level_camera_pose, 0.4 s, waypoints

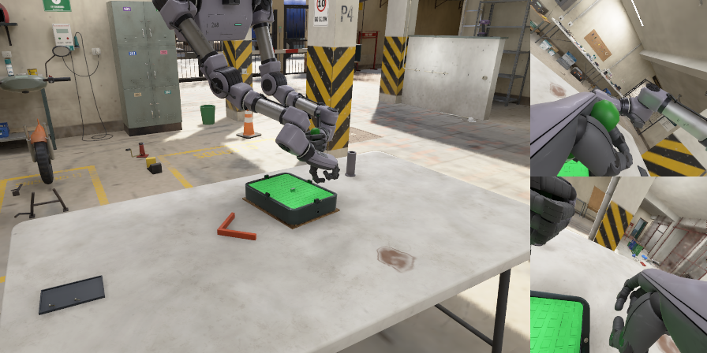R 206 496 1212, 17 97 15, 97 -19 13, 1, tips 15 35 108, 22 58 110, 5 44 74, -11 40 66, -27 38 59. L 129 388 1346, -86 0 -51, -51 1 86, 0, tips 15 -22 123, 19 -28 114, 5 -43 76, -11 -39 74, -26 -36 72. Base. Camera 641, 0 37 93, 100 1 0
R552624553517597515597481513001t500500500i500500500m500500500r500500500l500500500 L532597586414500449449501586000t500500500i500500500m500500500r500500500l500500500 B500500500

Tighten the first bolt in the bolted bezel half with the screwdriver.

R551624553517597515597481513001i500499500m500500499 L532597587414501449449501586000t505482497i499515486m500500497r500499492l500499487 B462508501
